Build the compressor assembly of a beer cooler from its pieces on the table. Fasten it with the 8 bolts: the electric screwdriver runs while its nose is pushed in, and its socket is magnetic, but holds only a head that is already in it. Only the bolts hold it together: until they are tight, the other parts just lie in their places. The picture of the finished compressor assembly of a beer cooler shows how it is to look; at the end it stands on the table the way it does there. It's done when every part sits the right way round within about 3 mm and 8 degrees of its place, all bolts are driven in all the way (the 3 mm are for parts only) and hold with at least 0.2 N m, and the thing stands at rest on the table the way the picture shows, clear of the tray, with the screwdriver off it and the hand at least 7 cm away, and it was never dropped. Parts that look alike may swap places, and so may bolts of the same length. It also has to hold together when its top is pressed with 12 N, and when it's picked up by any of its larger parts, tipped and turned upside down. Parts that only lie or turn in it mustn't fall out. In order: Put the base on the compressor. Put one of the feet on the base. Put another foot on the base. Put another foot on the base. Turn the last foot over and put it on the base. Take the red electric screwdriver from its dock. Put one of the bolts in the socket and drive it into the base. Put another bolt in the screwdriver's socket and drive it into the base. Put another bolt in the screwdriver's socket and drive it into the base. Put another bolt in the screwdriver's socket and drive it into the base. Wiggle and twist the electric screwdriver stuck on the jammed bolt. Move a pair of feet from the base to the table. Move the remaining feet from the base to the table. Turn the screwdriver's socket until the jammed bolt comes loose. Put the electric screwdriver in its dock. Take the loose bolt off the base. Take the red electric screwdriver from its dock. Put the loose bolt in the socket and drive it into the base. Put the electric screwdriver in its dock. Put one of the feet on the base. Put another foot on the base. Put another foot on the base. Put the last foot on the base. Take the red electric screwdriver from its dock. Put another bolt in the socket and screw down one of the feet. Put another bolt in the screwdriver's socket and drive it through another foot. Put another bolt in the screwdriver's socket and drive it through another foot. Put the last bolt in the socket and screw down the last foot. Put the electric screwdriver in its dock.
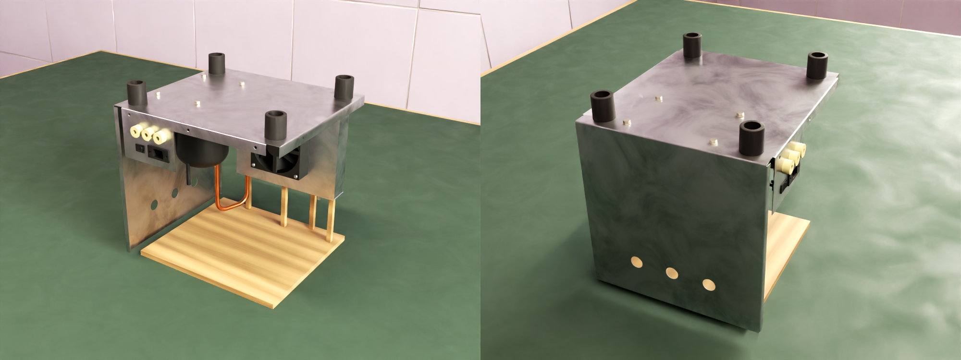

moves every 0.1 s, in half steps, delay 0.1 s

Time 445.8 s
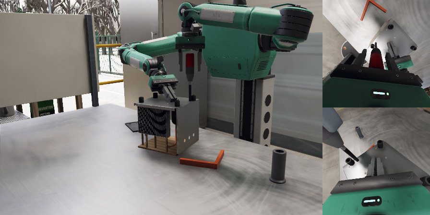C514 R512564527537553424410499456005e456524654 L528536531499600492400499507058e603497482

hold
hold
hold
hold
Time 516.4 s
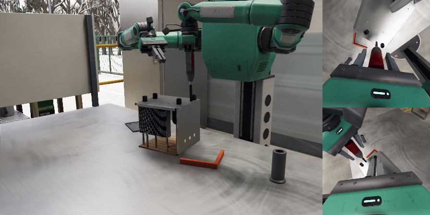C514 R502527539536557427410500455005e453506667 L528536531500600493523507597059e604489483

hold
hold
hold
hold
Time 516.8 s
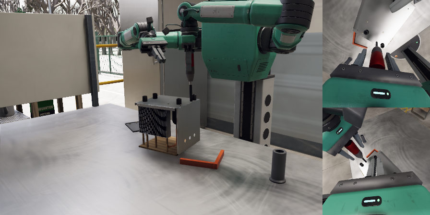C514 R502527539536557427410500455005e453506667 L528536531500600493523507597059e604489483

hold
hold
hold
hold
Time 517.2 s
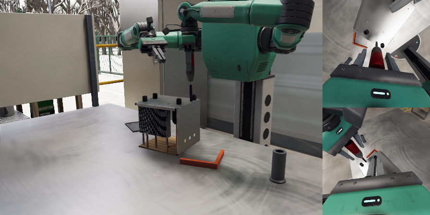C514 R502527539536557427410500455005e453506667 L528536531500600493523507597059e604489483

hold
hold
hold
hold
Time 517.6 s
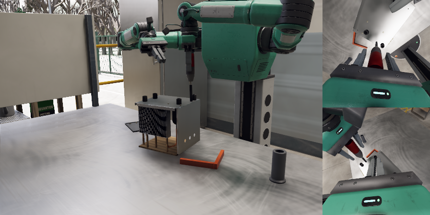C514 R502527539536557427410500455005e453506667 L528536531500600493523507597059e604489483

hold
hold
hold
hold
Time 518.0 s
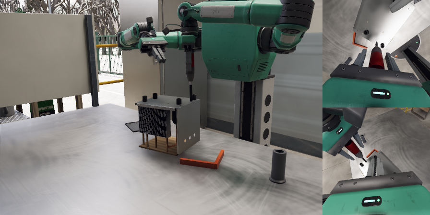C514 R502527539536557427410500455005e453506667 L528536531500600493523507597059e604489483

hold
hold
L503498500500500500482
hold
